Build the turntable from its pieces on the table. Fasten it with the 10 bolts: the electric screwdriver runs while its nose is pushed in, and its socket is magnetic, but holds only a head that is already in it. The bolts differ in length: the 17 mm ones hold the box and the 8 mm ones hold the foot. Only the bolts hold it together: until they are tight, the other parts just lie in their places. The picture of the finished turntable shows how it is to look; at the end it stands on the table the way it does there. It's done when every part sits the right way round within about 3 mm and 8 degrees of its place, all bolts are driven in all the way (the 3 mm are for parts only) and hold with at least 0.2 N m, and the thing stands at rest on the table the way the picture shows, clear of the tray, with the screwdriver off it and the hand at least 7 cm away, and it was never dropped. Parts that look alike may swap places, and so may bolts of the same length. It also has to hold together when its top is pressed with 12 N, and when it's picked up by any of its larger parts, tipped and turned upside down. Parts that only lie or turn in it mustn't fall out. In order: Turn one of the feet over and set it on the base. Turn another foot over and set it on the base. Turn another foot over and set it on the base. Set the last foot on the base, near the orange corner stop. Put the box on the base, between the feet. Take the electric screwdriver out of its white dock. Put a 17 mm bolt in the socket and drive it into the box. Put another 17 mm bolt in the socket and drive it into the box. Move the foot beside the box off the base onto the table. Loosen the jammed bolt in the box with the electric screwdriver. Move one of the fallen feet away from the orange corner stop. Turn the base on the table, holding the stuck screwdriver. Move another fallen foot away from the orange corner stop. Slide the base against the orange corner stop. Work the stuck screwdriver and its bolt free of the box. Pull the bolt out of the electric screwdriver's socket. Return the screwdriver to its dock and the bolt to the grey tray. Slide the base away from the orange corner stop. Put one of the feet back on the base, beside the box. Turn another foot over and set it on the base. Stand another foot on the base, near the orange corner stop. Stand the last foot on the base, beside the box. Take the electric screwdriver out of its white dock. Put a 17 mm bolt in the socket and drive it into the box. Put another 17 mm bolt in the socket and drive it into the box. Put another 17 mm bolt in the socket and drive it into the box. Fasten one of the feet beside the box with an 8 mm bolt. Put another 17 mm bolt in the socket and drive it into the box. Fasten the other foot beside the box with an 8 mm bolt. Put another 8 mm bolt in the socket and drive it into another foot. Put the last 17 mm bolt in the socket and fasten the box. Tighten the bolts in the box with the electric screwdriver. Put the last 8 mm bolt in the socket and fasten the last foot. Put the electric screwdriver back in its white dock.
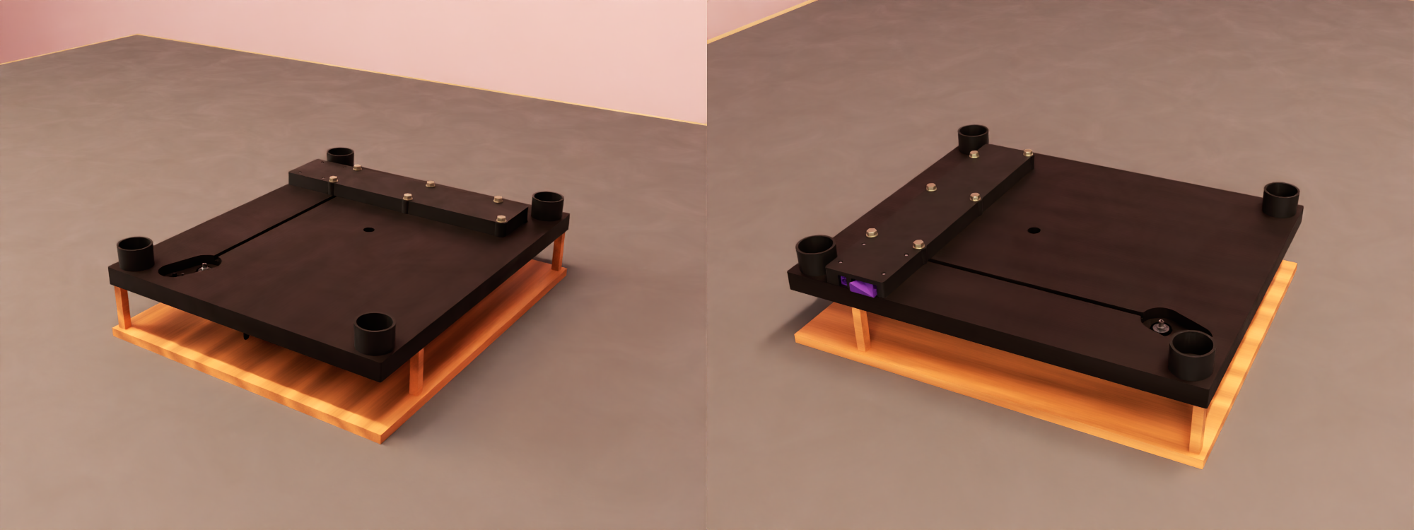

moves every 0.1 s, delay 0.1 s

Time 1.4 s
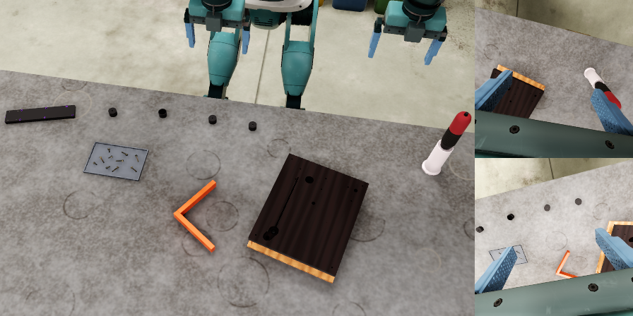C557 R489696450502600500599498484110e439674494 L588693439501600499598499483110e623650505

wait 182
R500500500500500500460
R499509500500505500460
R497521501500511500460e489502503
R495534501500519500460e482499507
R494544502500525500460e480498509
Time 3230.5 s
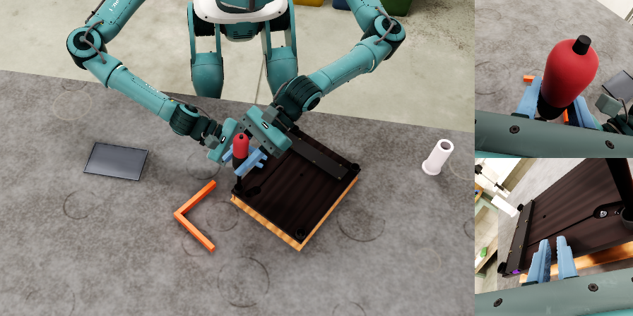C557 R518751409586537466451545425011e410713466 L497722385430551450441499581034e589705467

hold
hold
L499506499
hold
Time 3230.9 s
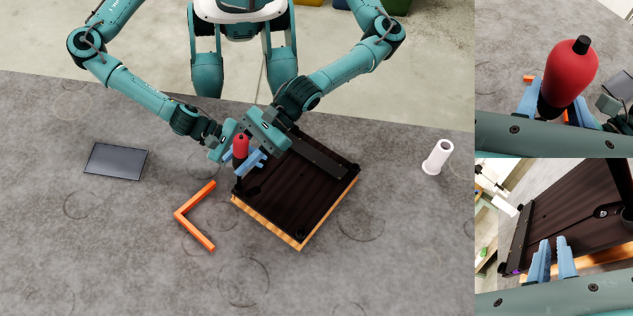C557 R518751409586537466451545425011e410713466 L497722385430551450441499581034e589705467

hold
hold
L500506500
hold
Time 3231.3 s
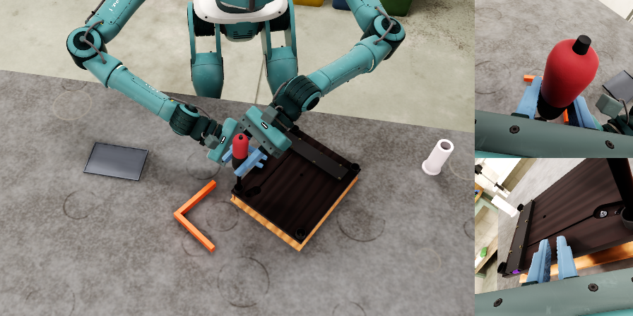C557 R518751409586537466451545425011e410713466 L497722385431552450441499581034e588705467

hold
L500506499
hold
hold
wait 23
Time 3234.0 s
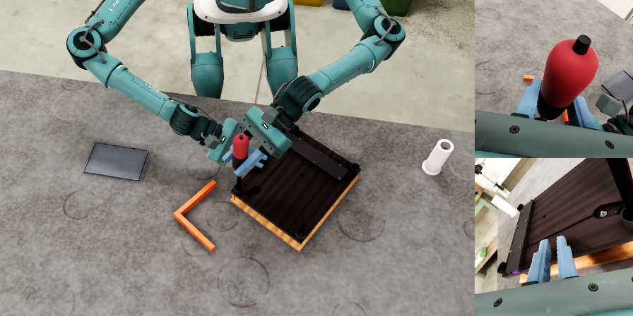C557 R518751409586537466451545425011e410713466 L497722385430551450441499581034e589705467

hold
hold
hold
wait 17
L500503499
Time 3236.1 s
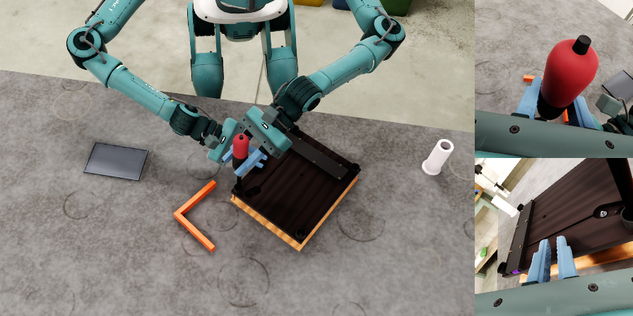C557 R518751409586537466451545425011e410713466 L497722385430551450441499581034e589705467

L500501499
L500499499
L500497500
L500495500
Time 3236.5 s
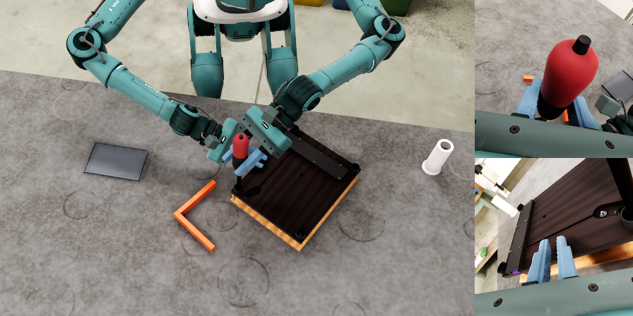C557 R518751409587537466451545425010e410713466 L497722385430552450441499581034e588705467

L500493500
L500493500
hold
hold
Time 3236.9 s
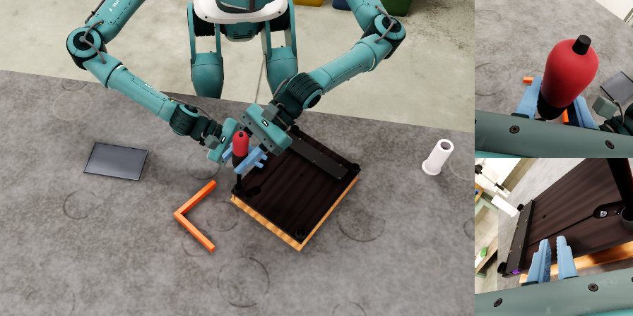C557 R518751409587537466451545425011e410713466 L497720385430552450441499581034e588704467

hold
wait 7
L501494500
L501484500500499500500
R498499502 L511480501500496500500
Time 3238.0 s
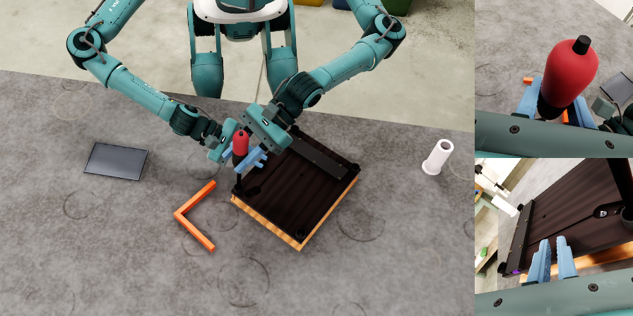C557 R518751409587537466451545425011e410713466 L498717385430552450441499581034e588702467

R495490503 L527484503500492500500
R487482505502501502500 L541489505500488500500
R478479507504503504500 L548491508500485499500
R472482510507505508500 L548493508500485499500
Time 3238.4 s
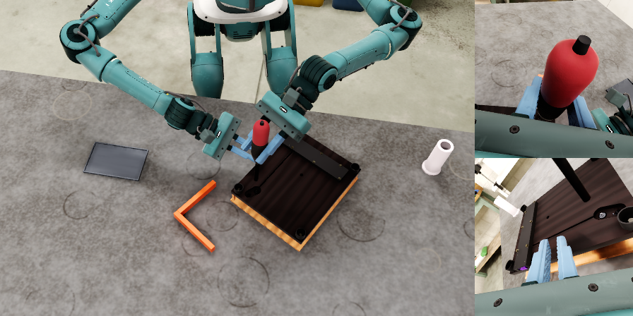C557 R512745411585541466449546427011e405703467 L514712387441552439428499569034e601698472

R469486511509507512500 L542494507500487500500
R467488511511508514500e493441512 L538495506500489500500
R461488513514510516500e490455519 L542495506500488500500
R454487516516512519500e485468523 L550494507501485500500e527495521
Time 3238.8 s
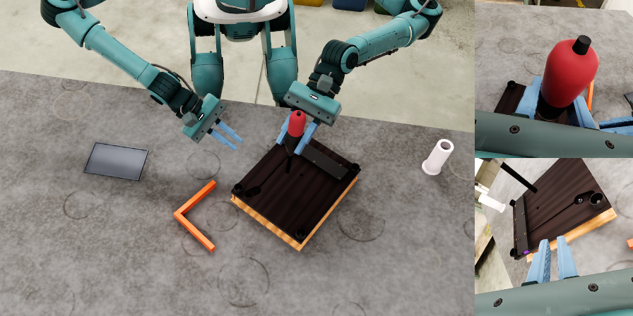C557 R500740416573559465434545440011e402683471 L530710389452552430417499556034e610697477

R449488518517514522500e482483523 L554493509501484500500
R446492519518515523500 L553493509500484499500
R444497521519515523500e490490516 L553493509500484499500
R445500525519514523500e492496512 L553492509500484500500
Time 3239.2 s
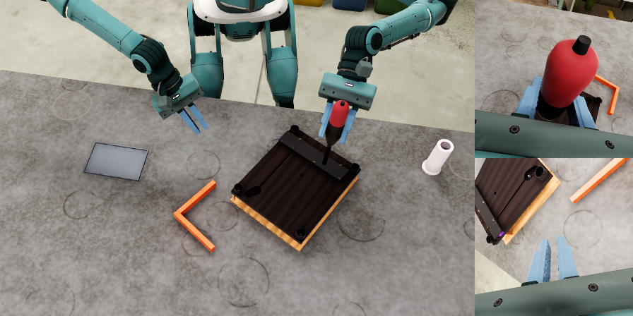C557 R475735425538588473409530470011e393672483 L557707394473552419405499532034e624695490

R445502525519514524500 L554492510500483500500
R445503524518514523500e497499504 L554493510501483499500
R455503519515511519500 L553493509501484499500
R468504514512508514500 L553493510500484500500
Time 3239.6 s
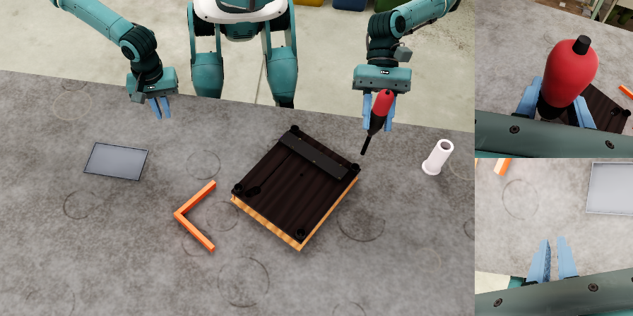C557 R453736434505600493400505494011e391672486 L581703398494553415400500507034e631694500

R482502508507505509500 L555494510500483500500
R493501503 L555494509500483500500
L553493509500484499500
L553493510501484499500e507495516
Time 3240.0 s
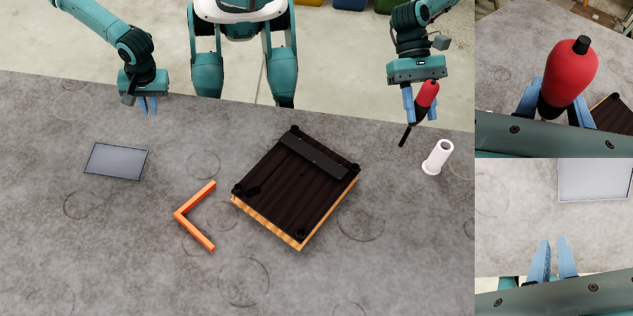C557 R449736436497600499400497499011e392671485 L605701402515553416402500482034e636694508

Re500502500 L553492510500484500500
L550494510500484500500e505497513
L543501510500486500500
L532508508500491499500
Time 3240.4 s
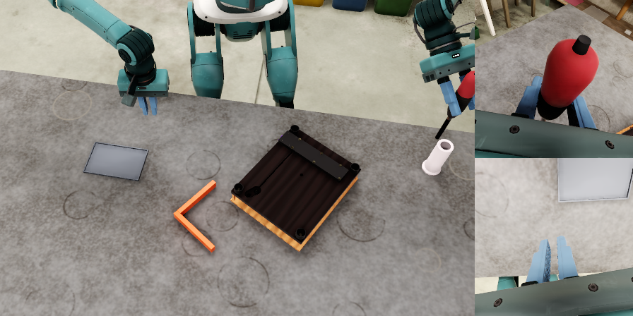C557 R449736436497600499400497498011e392671485 L627699407534553422408500460034e638693514

L519516505500495499500
L506518502500498500500
L500513501
L499505500
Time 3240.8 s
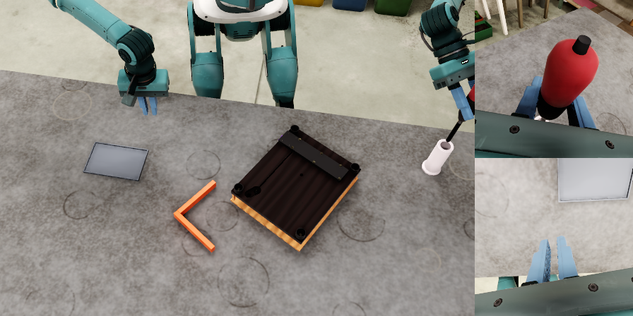C557 R449737436497600499400497498011e392671485 L632706408538553424410501455034e639695517

hold
hold
hold
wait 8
L501505501
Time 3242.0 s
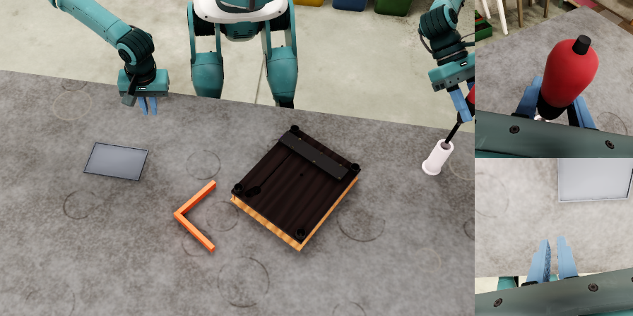C557 R449736436497600499400497498011e392671485 L632706408538553424410501456034e639695517

L501513500
L502521500
L501526500
L500528501
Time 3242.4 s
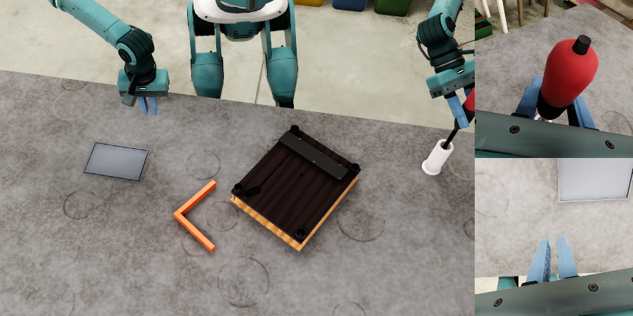C557 R449736436497600499400497498011e392671485 L633713408538553424410501456034e639696518

L500529501
L500528501
L500526501
L500520501
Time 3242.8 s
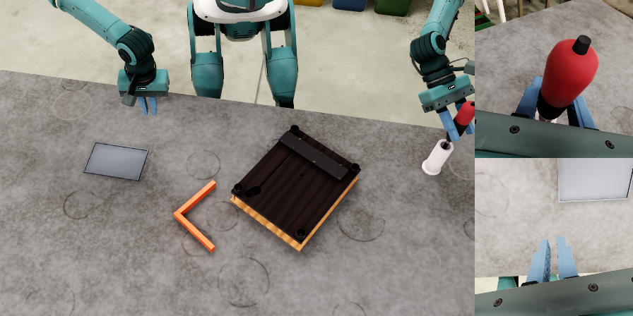C557 R449736436497600499400497498011e392671485 L633728408538553424410501456034e640700519

L500514501
L500510501
L500508500
L501507500
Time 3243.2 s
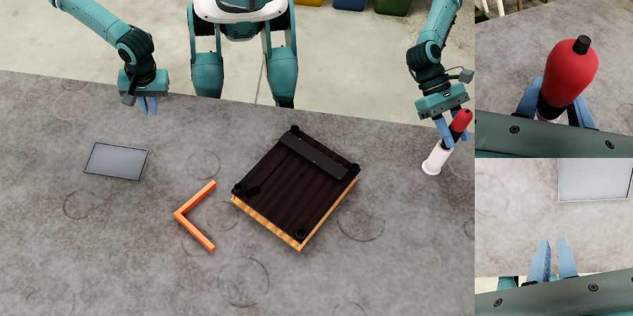C557 R449736436497600499400497498011e392671485 L633732408538552424410500456034e640701519

hold
L501501502
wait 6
L501502502501499500528
hold
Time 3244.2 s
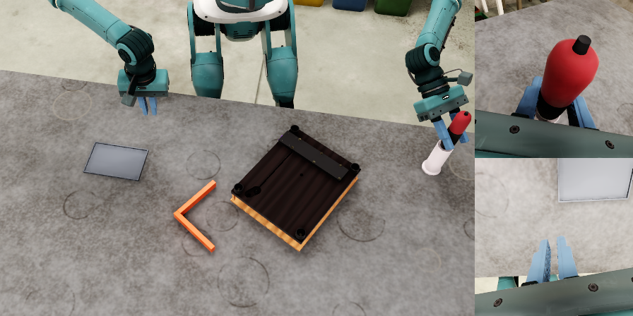C557 R449737436497600499400497498011e392671485 L633733408538552424410500456034e640702519

hold
hold
hold
hold
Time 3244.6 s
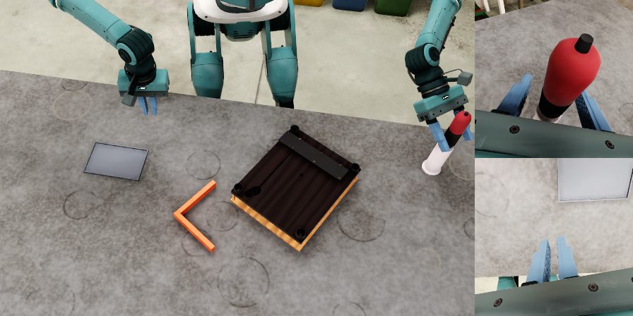C557 R449736436497600499400497498011e392671485 L633734408538553424411500455062e640702519

L499499502
L496494508
L492488516
L487483524
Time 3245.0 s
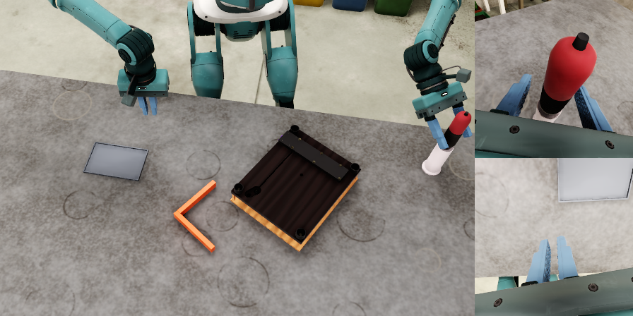C557 R449736436497600499400497498011e392671485 L631731412538553424411501455062e640701522

L485480528
L488483524
L492489516
L496495507
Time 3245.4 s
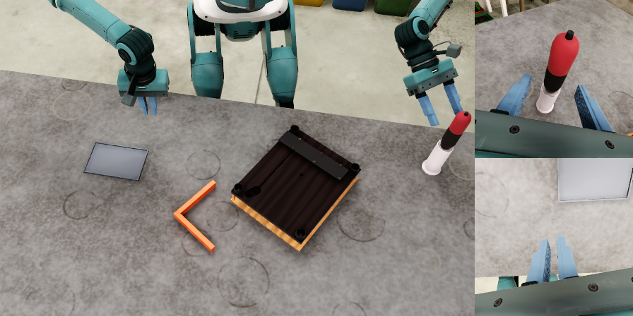C557 R449736436497600499400497498011e392671485 L626724422538553424411501455062e642698528

hold
hold
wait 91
R500500500500500500540
R500500500500500500540
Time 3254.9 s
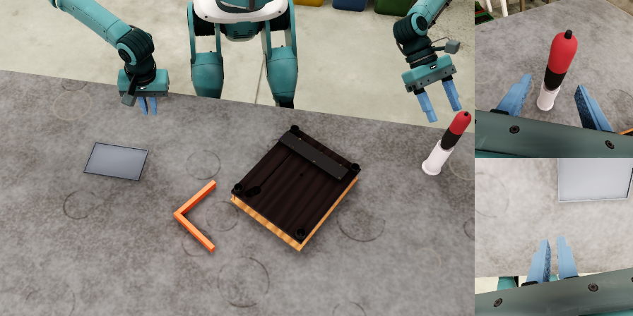C557 R449736436497600499400497498012e392671485 L626724423538553424411501455062e642698528

R500500500500500500540
R500500500500500500536
hold
hold
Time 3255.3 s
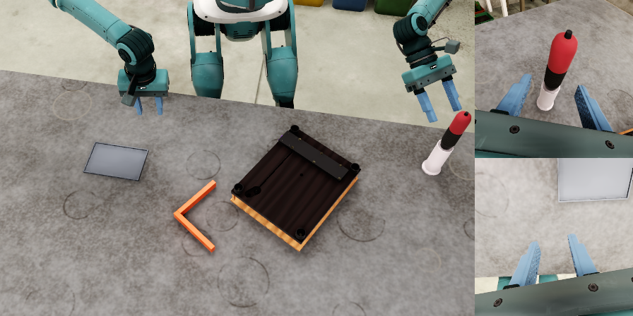C557 R449736436497600499400497498048e392671485 L626724423538553424411501455062e642698528

hold
hold
hold
hold
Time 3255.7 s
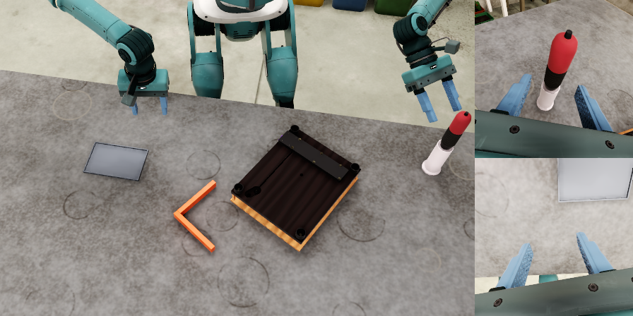C557 R449736436497600499400497498062e392671485 L626724423538553424411501455062e642698528

hold
hold
hold
hold
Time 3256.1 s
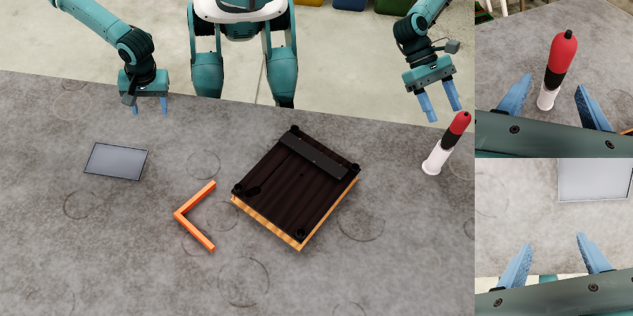C557 R449736436497600499400497498062e392671485 L626724423538553424411501455062e642698528

hold
hold
hold
hold
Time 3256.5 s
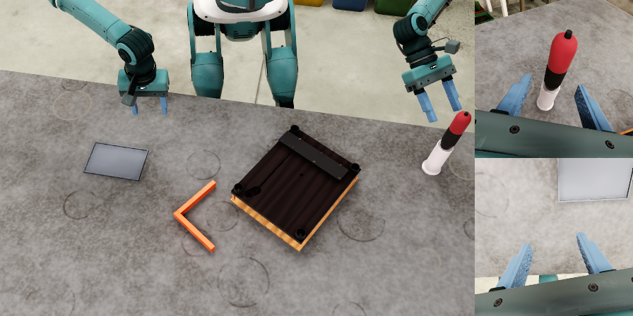C557 R449736436497600499400497498062e392671485 L626724423538553424411501455062e642698528

done
